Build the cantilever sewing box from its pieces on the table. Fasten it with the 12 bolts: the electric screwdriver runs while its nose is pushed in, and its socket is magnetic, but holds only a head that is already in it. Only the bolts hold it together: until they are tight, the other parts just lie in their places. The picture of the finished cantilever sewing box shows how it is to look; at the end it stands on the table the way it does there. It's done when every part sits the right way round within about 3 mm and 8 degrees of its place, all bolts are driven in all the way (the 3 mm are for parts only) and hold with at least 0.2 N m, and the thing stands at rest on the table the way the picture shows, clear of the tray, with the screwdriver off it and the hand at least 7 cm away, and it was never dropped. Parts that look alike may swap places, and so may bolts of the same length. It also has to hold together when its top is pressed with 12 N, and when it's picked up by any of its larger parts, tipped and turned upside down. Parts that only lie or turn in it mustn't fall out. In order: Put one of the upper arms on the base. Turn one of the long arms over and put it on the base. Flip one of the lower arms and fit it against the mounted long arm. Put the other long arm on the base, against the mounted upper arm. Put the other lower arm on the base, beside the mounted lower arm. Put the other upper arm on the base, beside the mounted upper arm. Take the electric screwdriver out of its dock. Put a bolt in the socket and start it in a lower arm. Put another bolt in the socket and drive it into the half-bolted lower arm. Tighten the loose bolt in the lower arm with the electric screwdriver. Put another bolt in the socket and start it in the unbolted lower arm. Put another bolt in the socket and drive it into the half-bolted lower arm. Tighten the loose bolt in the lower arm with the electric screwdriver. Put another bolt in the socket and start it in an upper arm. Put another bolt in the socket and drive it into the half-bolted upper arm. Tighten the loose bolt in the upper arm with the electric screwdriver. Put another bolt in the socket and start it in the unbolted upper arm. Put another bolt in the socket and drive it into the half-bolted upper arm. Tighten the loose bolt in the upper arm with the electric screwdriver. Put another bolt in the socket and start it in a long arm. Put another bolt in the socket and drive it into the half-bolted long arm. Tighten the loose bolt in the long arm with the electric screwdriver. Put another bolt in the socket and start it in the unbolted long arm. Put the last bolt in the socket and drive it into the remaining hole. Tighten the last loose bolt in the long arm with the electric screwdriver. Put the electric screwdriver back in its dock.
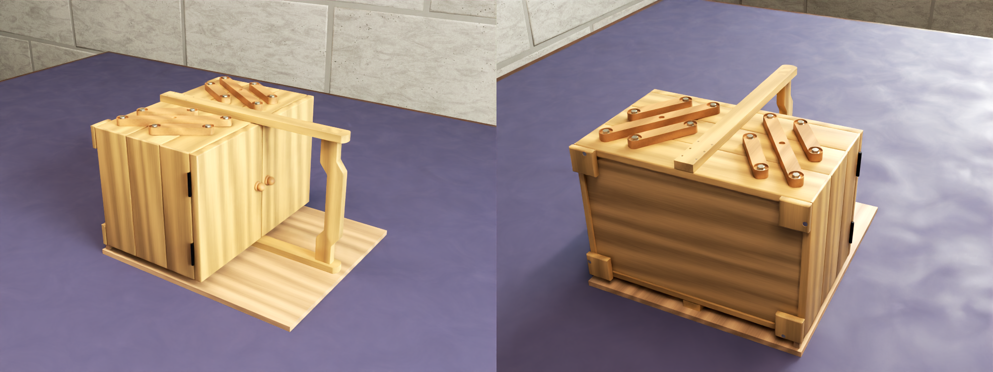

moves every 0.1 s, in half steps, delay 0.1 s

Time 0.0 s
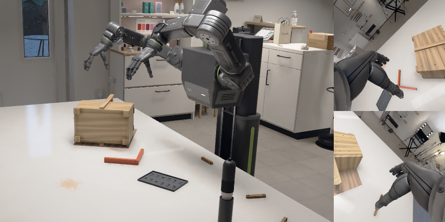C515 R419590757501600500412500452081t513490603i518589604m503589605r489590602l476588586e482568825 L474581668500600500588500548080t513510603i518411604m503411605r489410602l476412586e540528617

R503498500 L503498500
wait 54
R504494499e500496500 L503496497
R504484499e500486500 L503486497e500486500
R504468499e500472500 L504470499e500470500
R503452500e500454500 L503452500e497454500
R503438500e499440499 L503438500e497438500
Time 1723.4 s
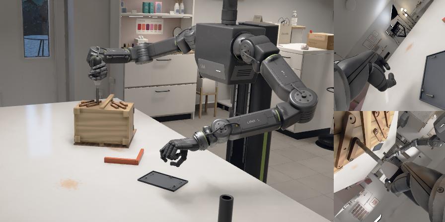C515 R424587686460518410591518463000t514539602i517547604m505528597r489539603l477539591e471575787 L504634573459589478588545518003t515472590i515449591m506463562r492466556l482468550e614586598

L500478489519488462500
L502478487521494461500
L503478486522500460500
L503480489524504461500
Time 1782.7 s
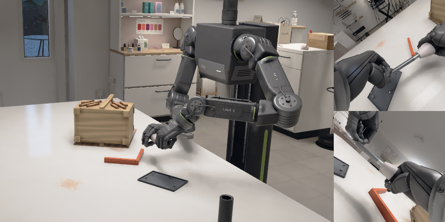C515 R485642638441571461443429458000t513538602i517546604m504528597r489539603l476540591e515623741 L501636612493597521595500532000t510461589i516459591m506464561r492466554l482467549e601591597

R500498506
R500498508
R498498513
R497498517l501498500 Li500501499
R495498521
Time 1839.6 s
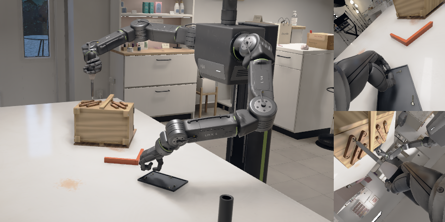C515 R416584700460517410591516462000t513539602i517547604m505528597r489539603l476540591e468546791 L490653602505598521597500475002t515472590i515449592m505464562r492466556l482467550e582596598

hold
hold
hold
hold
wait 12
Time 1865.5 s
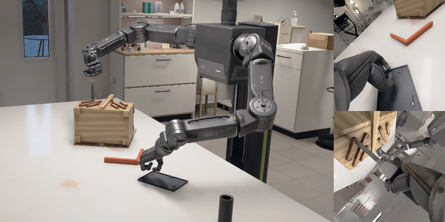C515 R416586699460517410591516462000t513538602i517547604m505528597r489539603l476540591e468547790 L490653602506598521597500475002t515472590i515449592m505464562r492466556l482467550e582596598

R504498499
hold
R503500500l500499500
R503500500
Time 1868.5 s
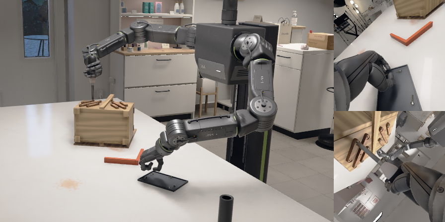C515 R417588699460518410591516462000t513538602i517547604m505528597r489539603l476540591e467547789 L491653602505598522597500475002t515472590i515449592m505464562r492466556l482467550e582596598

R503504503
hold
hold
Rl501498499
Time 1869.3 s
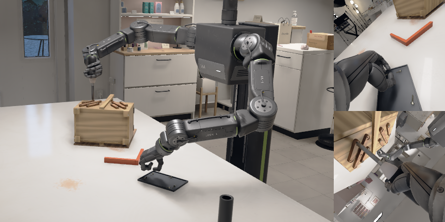C515 R417588699460518410591516462000t513538602i517547604m505528597r489539603l476540591e467548789 L491653602505598522597500475002t515472590i515449592m505464562r492466556l482467550e582596598

hold
hold
hold
hold
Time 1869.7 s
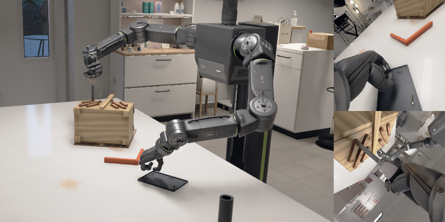C515 R417588699460518410591516462000t513538602i517547604m505528597r489539603l476540591e467548789 L491653602505598522597500475002t515472590i515449592m505464562r492466556l482467550e582596598

hold
hold
R501504501
hold
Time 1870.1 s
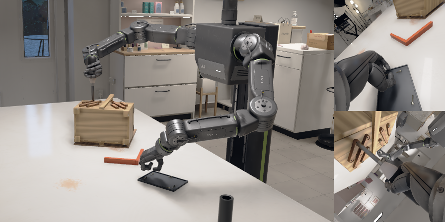C515 R417588699460518410591516462000t513538602i517547604m505528597r489539603l476540591e467548789 L491653602505598522597500475002t515472590i515449592m505464562r492466556l482467550e582596598

hold
hold
R501500501
R503498503
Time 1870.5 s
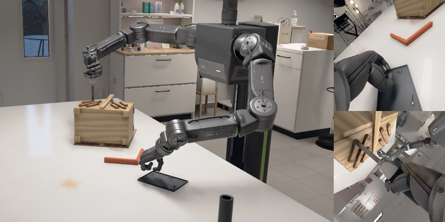C515 R417588699460518410591516462000t513538602i517547604m505528597r489539603l476540591e467548789 L491653602505598522597500475002t515472590i515449592m505464562r492466556l482467550e582596598

R503496503
R503494503
R503496500
hold
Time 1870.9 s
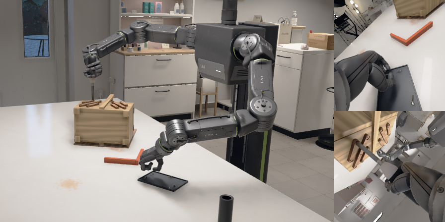C515 R417588699460518410591516462000t513538602i517547604m505528597r489539603l476540591e467547790 L491653602505598522597500475002t515472590i515449592m505464562r492466556l482467550e582596598

hold
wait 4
R501494501
R501492501
R503490500
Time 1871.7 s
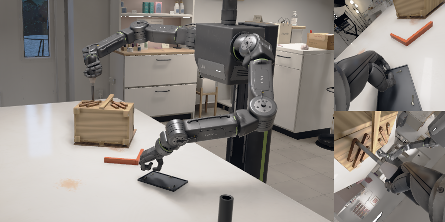C515 R417587699460518410591516462000t513538602i517547604m505528597r489539603l476540591e467548790 L491653602505598521597500475002t515472590i515449592m505464562r492466556l482467550e582596598

R504488502t497512495
hold
hold
R503496500
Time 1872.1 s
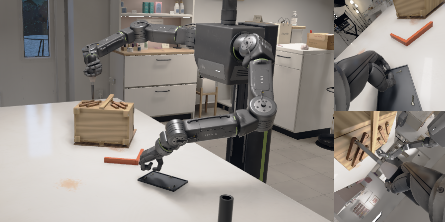C515 R417586699460517410591516462000t513539602i517547604m505528597r489539603l476540591e468547790 L491653602505598521597500475002t515472590i515449592m505464562r492466556l482467550e582596598

hold
hold
hold
hold
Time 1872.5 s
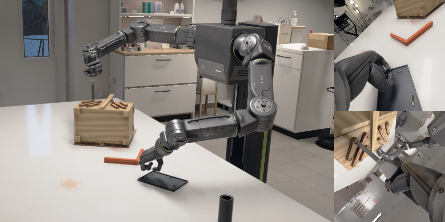C515 R417586699460517410591516462000t513539602i517547604m505528597r489539603l476540591e468547790 L490653602505598521597500475002t515472590i515449592m505464562r492466556l482467550e582596598

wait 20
Rt498511496
Rl500499500
hold
hold
Rl501498499
hold
hold
hold
hold
hold
hold
Rl500499500
hold
hold
hold
hold
hold
hold
hold
Rl501498499
hold
hold
hold
Rl500499500
hold
hold
Rt497512495
hold
hold
hold
hold
hold
hold
hold
hold
hold
hold
hold
Rl501498499
hold
hold
Ri500490496l500499500
hold
hold
Ri500491497
hold
hold
hold
hold
Rl501498499
hold
hold
hold
Rl500499500
L503500503499500501500
L505502506493500501500
L507504513486500502500
L509508521476500506500
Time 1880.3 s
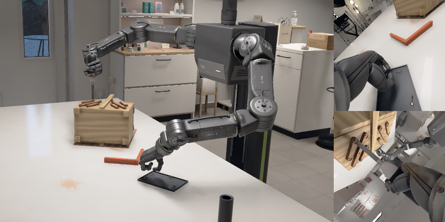C515 R417586699460517410591516462000t513539602i517547604m505528597r489539603l476540591e468547790 L491654603505598518597500475002t515472590i515449592m505464562r492466556l482467550e583596598

L511512526471500508500
L511514526471502508500
L508514523477502508500
L505512514486502505500
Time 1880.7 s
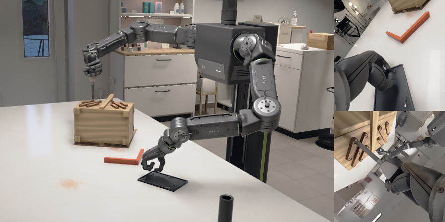C515 R417586699460517410591516462000t513539602i517547604m505528597r489539603l476540591e468547790 L492656606501600503597500475002t515472590i515449592m505464562r492466556l482467550e586596598

L503510509
L503508503
L503506500499500501500
L509502495
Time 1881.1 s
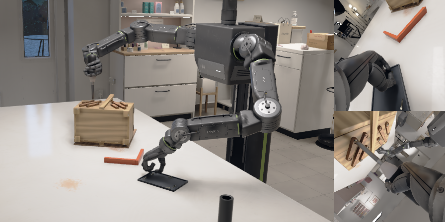C515 R417586699460517410591516462000t513539602i517547604m505528597r489539603l476540591e468547790 L492658607500600500597500475002t515472590i515449592m505464562r492466556l482467550e587597599

L513500490
L515498486
L512500486
L509500486
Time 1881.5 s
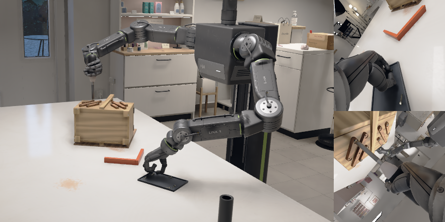C515 R417586699460517410591516462000t513539602i517547604m505528597r489539603l476540591e468547790 L494658605500600500597500475002t515472590i515449592m505464562r492466556l482467550e588596598

L507502487
L506500486
L506500486
L503498486
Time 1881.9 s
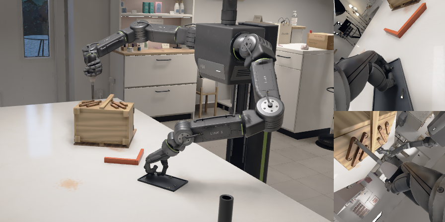C515 R417586699460517410591516462000t513539602i517547604m505528597r489539603l476540591e468547790 L494658603500600500597500475002t515472590i515449592m505464562r492466556l482467550e589595598

L502498487
hold
hold
L501500499
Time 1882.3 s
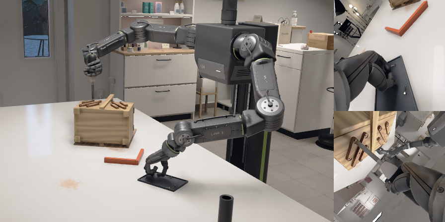C515 R417586699460517410591516462000t513539602i517547604m505528597r489539603l476540591e468547790 L494658601500600500597500475002t515472590i515449592m505464562r492466556l482467550e588595598

Rl501498499
hold
hold
Rl500499500
hold
Rt498511495
hold
Rt498511496
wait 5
L500496500
L499492499499498501500
L493488496498498504500
L482484490493496510500
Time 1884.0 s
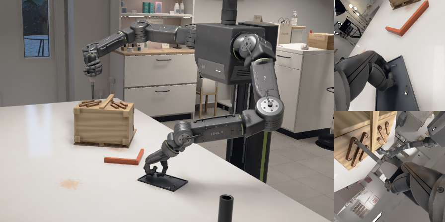C515 R417586699460517410591516462000t513538602i517547604m505528597r489539603l476540591e468547790 L494657601499600499597501475002t515472590i515449592m505464562r492466556l482467550e588595598

L467482482488494517500
L448480475482490525500
L436480470479488531500
L427476473479490536500
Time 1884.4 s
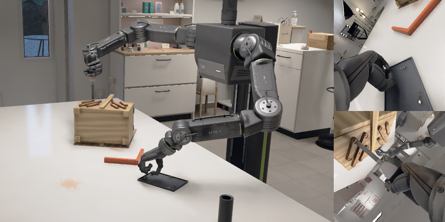C515 R417586699460517410591516462000t513538602i517547604m505528597r489539603l476540591e468547790 L486655597488599491597510479002t515472590i515449592m505464562r492466556l482467550e586597599

L423474479479496539500
L423470488479502542500
L425466497482510542500
L432466507485518542500
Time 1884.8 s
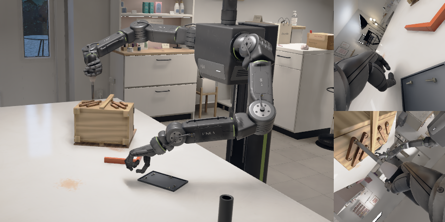C515 R417586699460517410591516462000t513538602i517547604m505528597r489539603l476540591e468547790 L472650594467592481593529477002t515472590i515449592m505464562r492466556l482467550e581600602

Rl501498499 L440466518489524538500
L453470523491526531500e460460472
L464472526491528525500
Rl500499500 L471476530494532520500e474504508
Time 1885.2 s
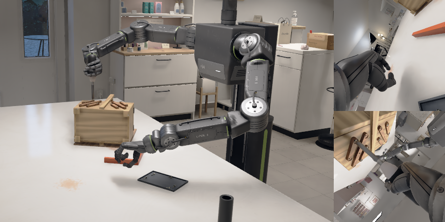C515 R417586699460517410591516462000t513538602i517547604m505528597r489539603l477539591e468547790 L462645597448583482582543462002t515472590i515449592m505464562r492466556l482467550e575595598

L479480536495538515500
L487484545497542511500
L497488547497546508500
L507496543496546501500
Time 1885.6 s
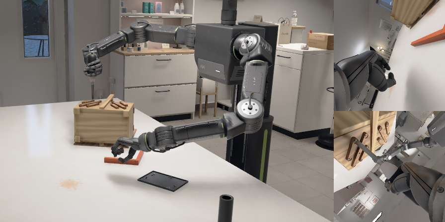C515 R417586699460517410591516462000t513538602i517547604m505528597r489539603l476540591e468547790 L459643604440579492569547444002t515472590i515449592m505464562r492466556l482467550e572600603

L516502537496546496500
L526508530496544487500
L533514524495542483500
L539518515492540477500
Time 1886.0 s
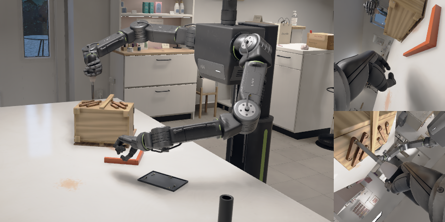C515 R417586699460517410591516462000t513538602i517547604m505528597r489539603l476540591e468547790 L462644610443582505554542427002t515472590i515449592m505464562r492466556l482467550e569600603

L545522510491540473500
L548520501491536470500e474468484
L552520494490534466500
L556518483488528464500
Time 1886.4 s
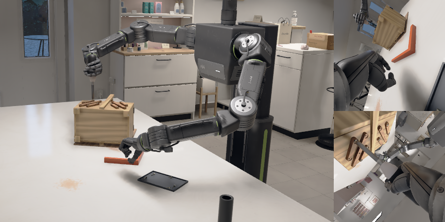C515 R417586699460517410591516462000t513538602i517547604m505528597r489539603l476540591e468547790 L470648611458590511543531415002t515472590i515449592m505464562r492466556l482467550e566595601

L559516475485526461500
L560514468484522460500e478462480
L560512462481520460500
Rl501498499 L558512462483518461500
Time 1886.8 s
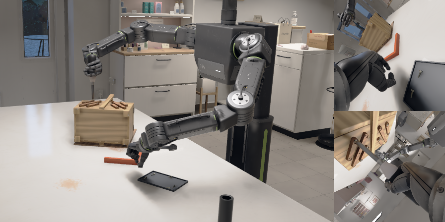C515 R417586699460517410591516462000t513538602i517547604m505528597r489539603l476540591e468547790 L480651607480598508536515408002t515472590i515449592m505464562r492466556l482467550e563590597

L553510466484516466500
L542508474487514471500
Rl500499500 L532506481491510479500e480482497
L520504489493506487500
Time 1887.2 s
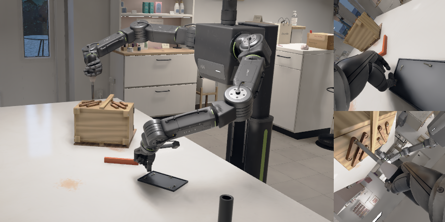C515 R417586699460517410591516462000t513538602i517547604m505528597r489539603l477540591e468547790 L488653602497600501529502404002t515472590i515449592m505464562r492466556l482467550e561586596

hold
L506500497
hold
hold
hold
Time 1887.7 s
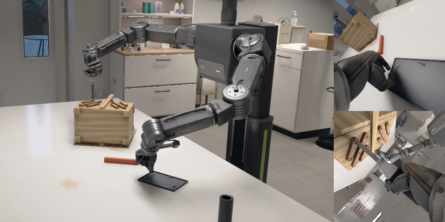C515 R417586699460517410591516462000t513539602i517547604m505528597r489539603l476540591e468547790 L489653601500600500528500404002t515472590i515449592m505464562r492466556l482467550e560585596

hold
hold
hold
Rl501498499
hold
hold
hold
Rl500499500
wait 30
Rt497512495l501498499
hold
hold
Rl500499500
hold
hold
hold
hold
hold
hold
L506500503500494500500
L507502507500486500500
L511504512500476500500
L515506516500466500500
